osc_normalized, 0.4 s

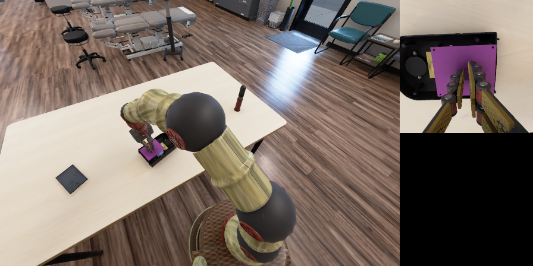R 492 401 90, 0 0 -100, -62 79 0, 7. Base. Camera 49 186 793, 58 -8 -81, -13 -99 0

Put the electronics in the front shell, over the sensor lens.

[-0.001, 0.000, -0.014, 0.000, 0.000, 0.000, 0.93, 0.000, 0.000, 0.000]
